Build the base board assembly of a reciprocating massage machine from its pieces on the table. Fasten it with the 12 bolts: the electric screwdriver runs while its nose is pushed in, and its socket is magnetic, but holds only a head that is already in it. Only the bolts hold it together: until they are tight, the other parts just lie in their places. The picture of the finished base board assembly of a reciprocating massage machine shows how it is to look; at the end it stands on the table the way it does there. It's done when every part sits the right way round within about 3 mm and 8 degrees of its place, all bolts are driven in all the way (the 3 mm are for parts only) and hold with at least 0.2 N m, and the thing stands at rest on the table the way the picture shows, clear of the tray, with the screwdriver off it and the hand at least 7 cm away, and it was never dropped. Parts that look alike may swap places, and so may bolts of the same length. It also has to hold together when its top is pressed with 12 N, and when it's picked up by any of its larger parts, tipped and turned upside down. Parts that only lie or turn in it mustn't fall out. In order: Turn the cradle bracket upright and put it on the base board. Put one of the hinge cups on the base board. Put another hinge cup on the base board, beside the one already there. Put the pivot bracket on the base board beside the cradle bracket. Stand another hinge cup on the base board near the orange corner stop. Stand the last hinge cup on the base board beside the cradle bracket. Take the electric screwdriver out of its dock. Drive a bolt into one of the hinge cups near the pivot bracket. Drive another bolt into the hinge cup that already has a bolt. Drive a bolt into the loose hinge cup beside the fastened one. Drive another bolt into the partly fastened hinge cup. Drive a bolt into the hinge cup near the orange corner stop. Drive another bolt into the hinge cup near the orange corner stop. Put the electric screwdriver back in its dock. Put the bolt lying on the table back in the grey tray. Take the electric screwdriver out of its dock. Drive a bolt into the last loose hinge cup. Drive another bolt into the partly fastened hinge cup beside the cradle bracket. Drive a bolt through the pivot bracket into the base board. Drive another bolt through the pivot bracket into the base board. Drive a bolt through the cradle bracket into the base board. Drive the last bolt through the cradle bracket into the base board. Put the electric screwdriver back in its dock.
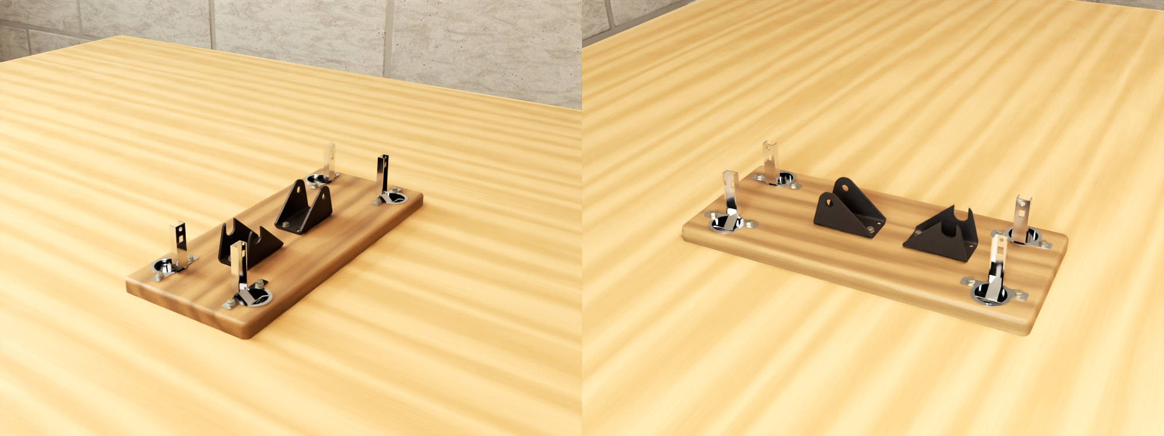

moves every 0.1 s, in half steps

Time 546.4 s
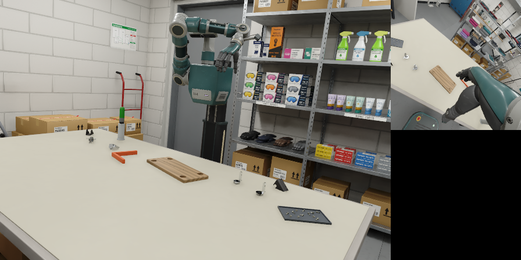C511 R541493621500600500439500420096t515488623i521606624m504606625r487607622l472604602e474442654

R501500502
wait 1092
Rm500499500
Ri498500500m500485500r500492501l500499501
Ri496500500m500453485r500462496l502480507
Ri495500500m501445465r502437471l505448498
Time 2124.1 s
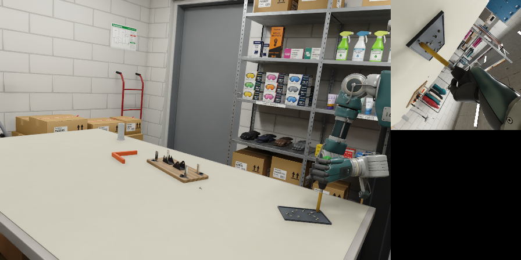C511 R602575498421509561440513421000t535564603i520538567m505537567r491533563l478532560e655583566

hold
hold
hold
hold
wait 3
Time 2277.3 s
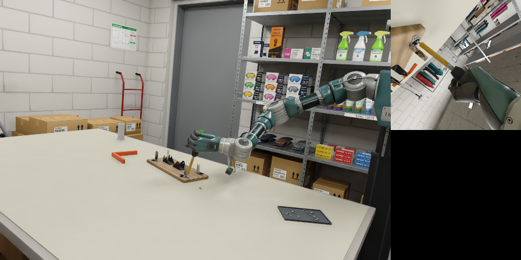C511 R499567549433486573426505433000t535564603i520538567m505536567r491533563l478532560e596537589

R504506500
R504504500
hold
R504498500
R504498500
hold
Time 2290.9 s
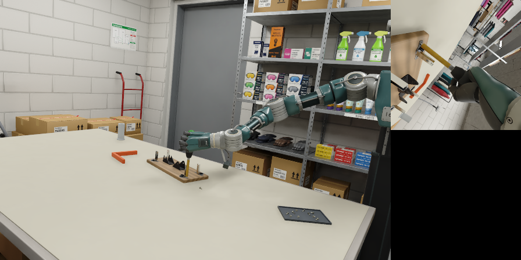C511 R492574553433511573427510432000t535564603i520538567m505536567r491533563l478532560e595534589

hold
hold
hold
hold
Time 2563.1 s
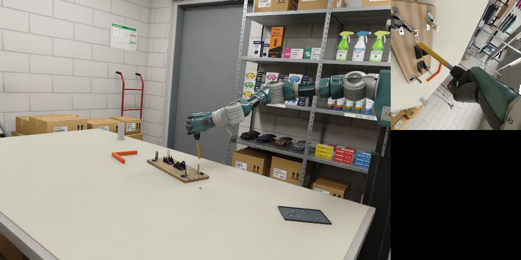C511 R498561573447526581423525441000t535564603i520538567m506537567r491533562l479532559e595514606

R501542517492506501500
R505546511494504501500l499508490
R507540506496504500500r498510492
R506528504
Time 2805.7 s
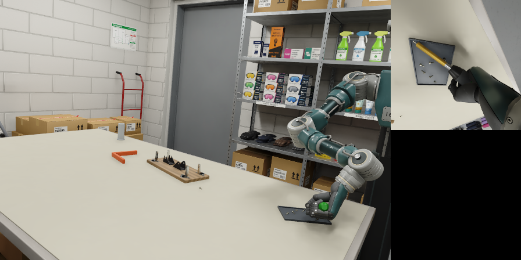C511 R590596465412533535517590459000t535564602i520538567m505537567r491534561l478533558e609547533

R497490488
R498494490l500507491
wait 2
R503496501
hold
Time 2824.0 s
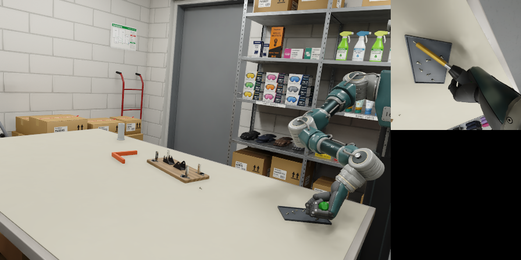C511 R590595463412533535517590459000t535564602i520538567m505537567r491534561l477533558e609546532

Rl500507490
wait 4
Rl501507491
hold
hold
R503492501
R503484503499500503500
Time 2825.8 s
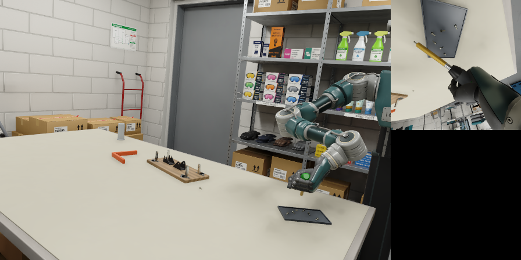C511 R577578475408518536497586449000t535564602i520538567m505537567r490534561l478533558e598540547

R439466561487506521500
R440466563489506520500
R440468563488506518500
R440470564486506519500
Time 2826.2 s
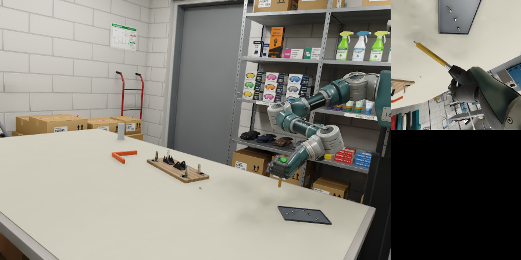C511 R561570491408506539480578440000t535564602i520538567m505537567r490534561l478533558e593535562

R441470566487508521500
R441470566486508519500
R443472565486508519500r499511496
R443472565486508519500l500507491e495470559
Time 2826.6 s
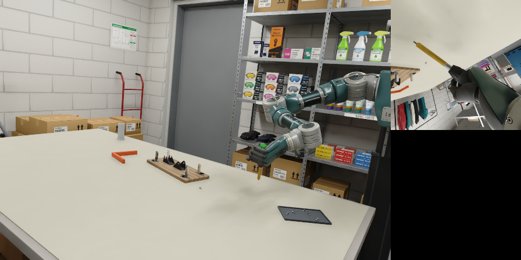C511 R548563505410497544465567434000t535564602i520538567m505537567r490534561l478533558e591530577

R441474566488508518500m501507493
R441474566485508517500
R442476568485510517500
R443476570485510517500
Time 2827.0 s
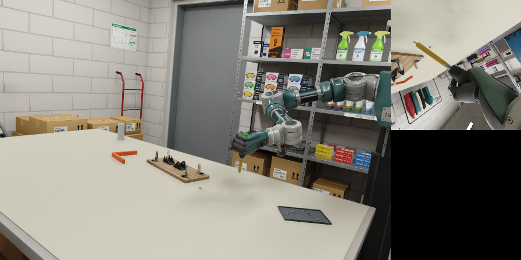C511 R535558520415490551452554431000t535564602i520538567m506537566r491534561l477533558e591524589

R445476569485508517500m499508493
R445478569485508517500
R445478569483510516500
R443480570483510516500
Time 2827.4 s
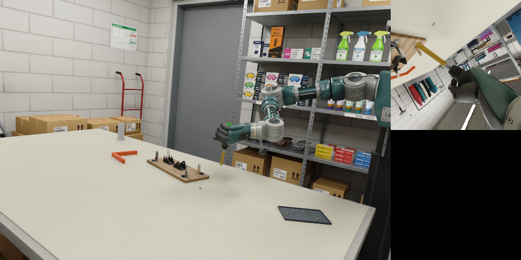C511 R523554534419486557443541429000t535564602i520538567m506537566r491534561l477533558e593520598

R445482571485510515500
R446484573485510515500e505478522
R447484570482508514500i500508489
R449484565484508513500
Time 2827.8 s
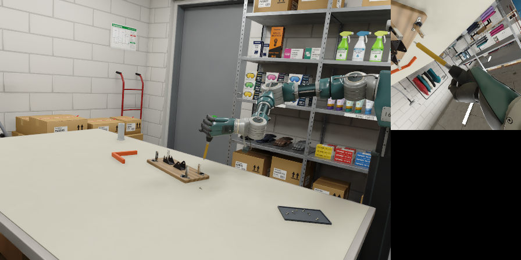C511 R509550551426484566433523430000t535564602i520538567m505537566r491534561l477533558e594515603

R460488554487508510500m500508494
R473490538490506507500
R487494521
R497496508498500501500
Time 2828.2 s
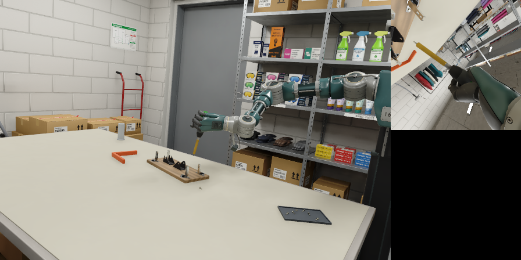C511 R502549560430485570428514432000t535564602i520538567m506538567r491534561l477533558e595514605

R503498501498500501500
hold
Ri501508489
hold
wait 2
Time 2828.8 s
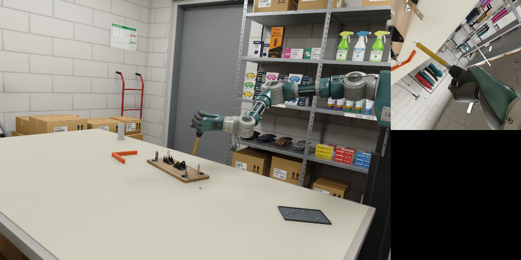C511 R502549560430485570428514432000t535564602i520538567m506538567r491534561l477533558e595514604

Rm499507493 B500498500
B500492500
B500484500
B500476500
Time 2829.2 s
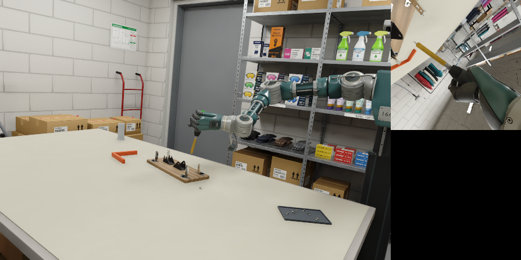C511 R499548563430485570428513432000t535564602i520538567m505537566r491534561l477533558e592514606

B500469500
B500463500
B501460500
B501458500
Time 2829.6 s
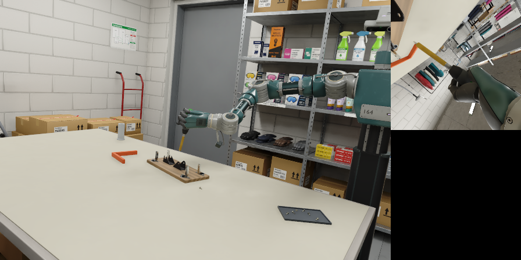C511 R485549573430485570428514432000t535564602i520538567m505537566r491534561l477533558e580514616

Rm500508493 B500457500
B500457500
B500459500
B500463500
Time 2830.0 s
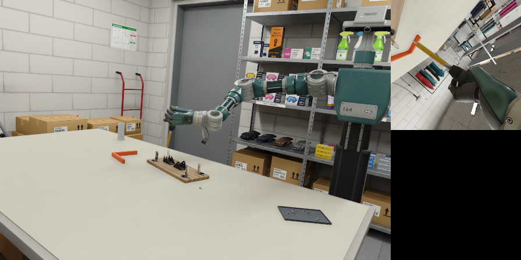C511 R470549584430485570428514432000t535564602i520538567m505537566r491534561l477533558e565514627

B500468500
B501474500
B501481500
Rr498511495 B500489500
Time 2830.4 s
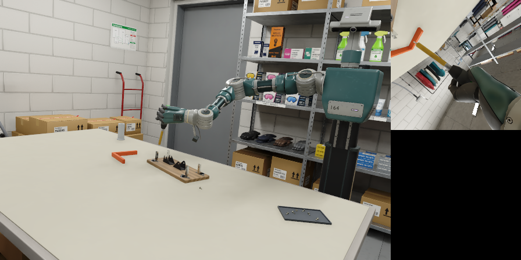C511 R462549590430485570428514432000t535564602i520538567m505537566r491534561l477533558e555514634

hold
hold
hold
hold
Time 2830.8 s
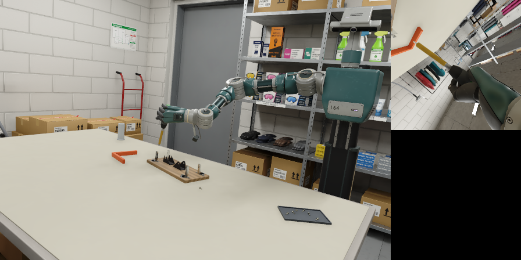C511 R462548590430485570428513432000t535564602i520538567m505537566r490534560l477533558e555514634

hold
hold
hold
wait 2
R503496501r499511496
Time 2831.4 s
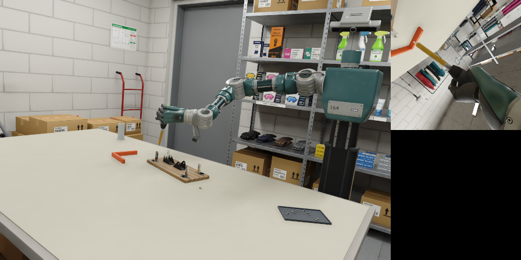C511 R462549590430485570428514432000t535564602i520538567m505537566r490534560l477533558e554514635

hold
hold
Rm500508493
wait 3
R504500500
R503506503498500501500
R503516507496502502500
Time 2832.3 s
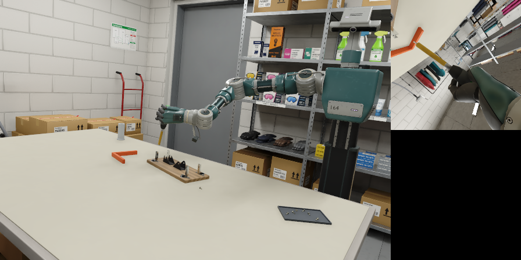C511 R462549591430485570428513432000t535564602i520538567m506537566r491534561l477533558e554515634

R506528508497502503500
R507538506495502504500
R509544505495502504500r498511496
R509540505494504502500l501507492
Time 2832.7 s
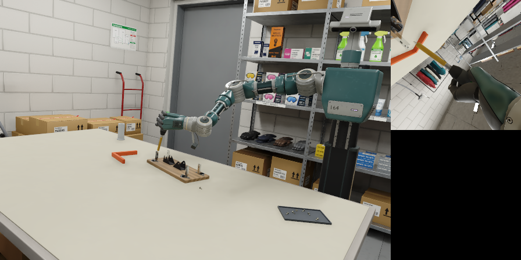C511 R462556592432485572427510432000t535564602i520538567m506537566r491534561l477533558e554519632

R506528504496502502500
R505514502
R505504502498500501500
hold
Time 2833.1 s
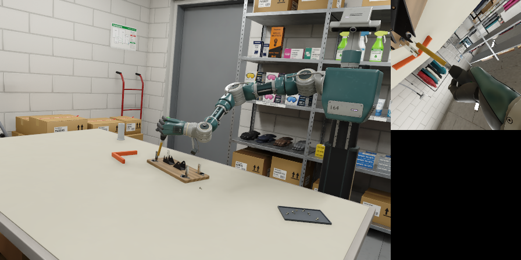C511 R463562593433485573426507433000t535564602i520538567m506537566r490535561l478533558e554521631

hold
Rm500508494
Ri500508489l500507491
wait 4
Rm500507493r499511496
hold
Ri501508489
hold
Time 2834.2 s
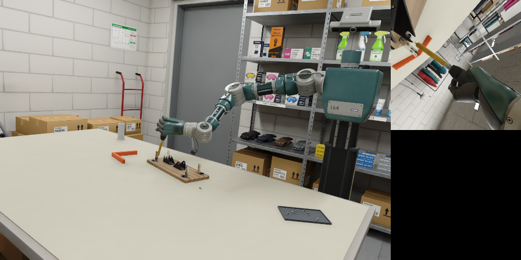C511 R463562593433486573426507433000t535564602i520538567m506537567r491535561l478533558e554521631

hold
hold
hold
Rl500506491
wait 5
Rm499508493
hold
hold
Rr498511495
hold
hold
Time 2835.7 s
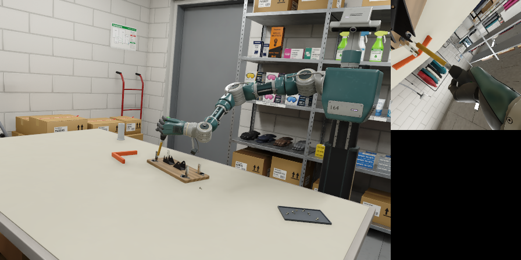C511 R463562593433486573426507433000t535564602i520538567m505537566r490534560l477533558e554521631

hold
hold
hold
hold
Rr499511496
hold
hold
Rl501507491
Rm500508493
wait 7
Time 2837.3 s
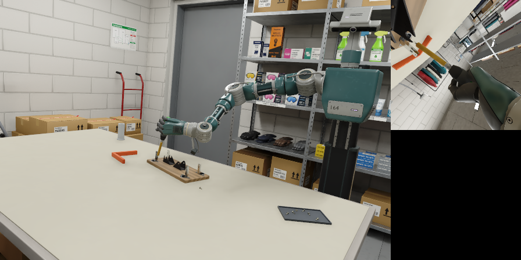C511 R463562593433486573426507433000t535564602i520538567m505537566r491535561l477533558e554521631

hold
hold
Rl500506490
hold
hold
hold
Rl501507491
hold
Rm500508493
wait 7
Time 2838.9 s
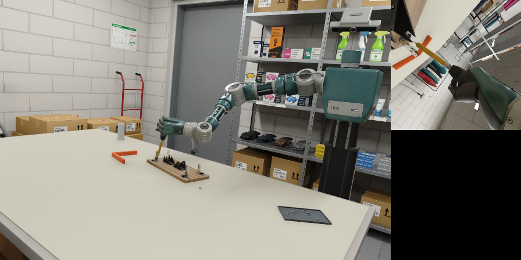C511 R463562593433486573426507433000t535564602i520538567m506537566r491535561l478533557e554521631

hold
hold
hold
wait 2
Rl500507492
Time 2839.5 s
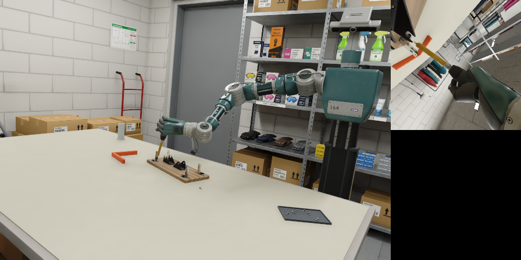C511 R463562593433486573426507433000t535564602i520538567m506537566r491535561l478533557e554521631

Rr498511496
hold
hold
hold
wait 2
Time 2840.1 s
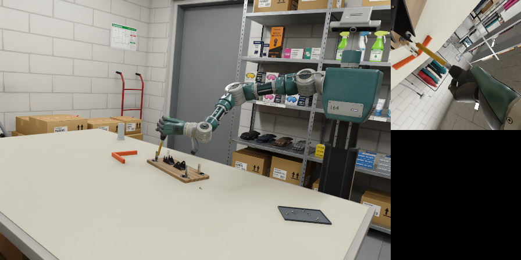C511 R463562593433486573426507433000t535564602i520538567m506537566r490535561l477533558e554521631

hold
hold
hold
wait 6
Rl500506491
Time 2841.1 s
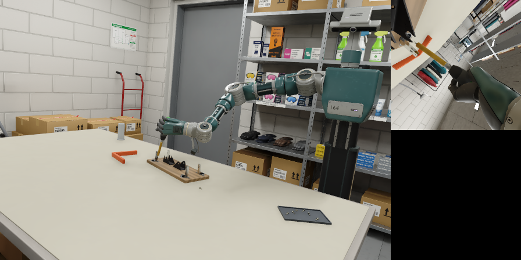C511 R463562593433486573426507433000t535564602i520538567m506537566r490535561l477533558e554521631

hold
hold
hold
hold
Rr499511495
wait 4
Rr499511496l501507491
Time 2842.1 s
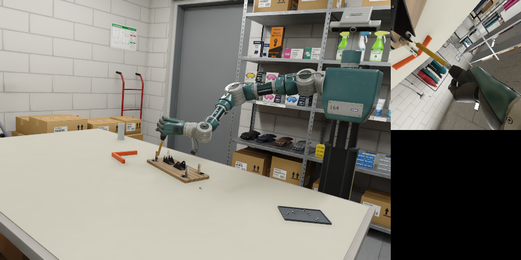C511 R463562593433486573426507433000t535564602i520538567m506537566r491535561l478533558e554521631

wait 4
Rr498511496
R503498501
R503502501
R504508500
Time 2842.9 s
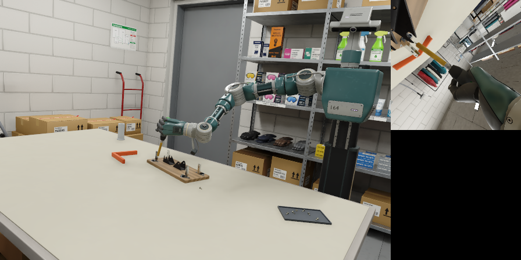C511 R463563593433486573426507433000t535564602i520538567m506537566r490535561l478533558e554521631

R504514500i500508489
R504518498
R504514498
R504508500
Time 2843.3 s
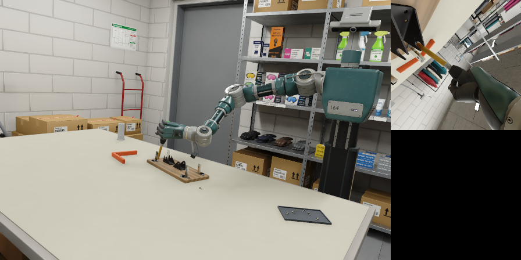C511 R463567593433485573426507433000t535564602i520538567m506537566r490535561l478533558e555524629

R503502501
R503502501
R504500500m499508493
hold
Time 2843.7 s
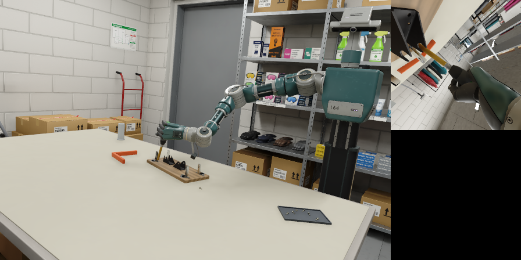C511 R464568593433486573426507433000t535564602i520538567m505537566r490535561l478533558e555524629

R504498498497500499500
R502498499i501508489
R501496502497500497500
R500496504
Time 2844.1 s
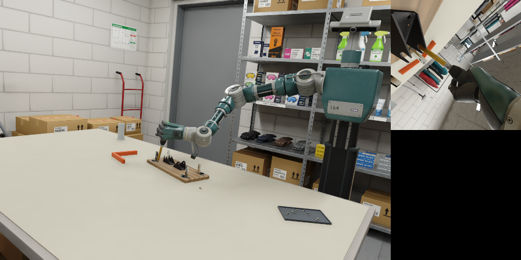C511 R463568593433488573426507433000t535564602i520538567m505537566r490535561l478533558e555524629

R500496504497500497500
R498498505496500495500l500506491
R498498505496500495500
R500496504497500497500
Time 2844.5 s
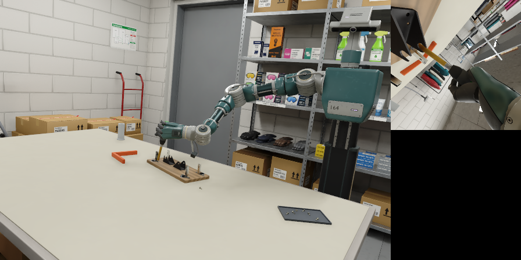C511 R462568594432491573426508433000t535564602i520538567m505537566r490535561l477533558e555523630

R500496504495500498500
R500498504494500496500m500508493
R500498504
R497498503497500497500
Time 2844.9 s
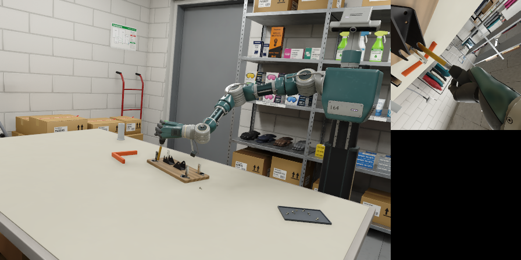C511 R461569595432494573426507433000t535564602i520538567m505537566r490535561l477533558e555522631

R497498503496500495500
R500496504496500495500
R500496504497500497500
R500498504497500497500
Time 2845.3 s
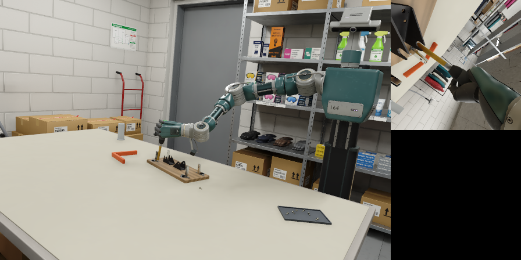C511 R460569596432498574427508433000t535564602i520538567m505537566r490535561l477533558e555521631

R498498505497500497500
R498498505495500498500
R498498505494500496500
R500498504496500495500l501507490
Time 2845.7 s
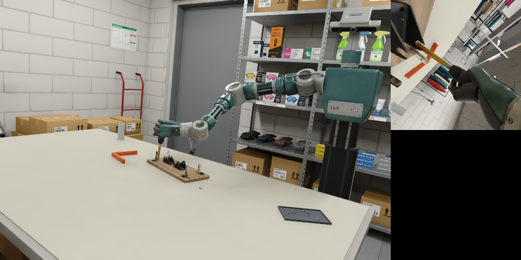C511 R459569597432501574427507432000t535564602i520538567m505537566r490535561l477533558e555521632

R500498504497500497500
R499498503497500497500
R498498505496500495500m500508494
R498498505496500495500
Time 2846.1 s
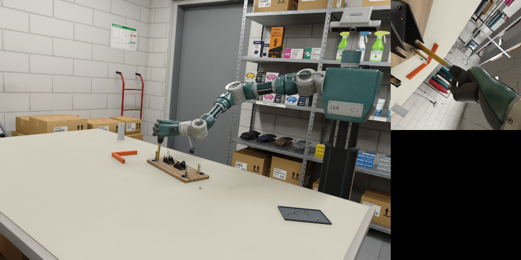C511 R458570598432505573427508432000t535564602i520538567m505538567r490535561l478533557e555520632

R500498504497500497500
R500496504497500497500
R498498505497500497500
R498498505497500497500l500507491
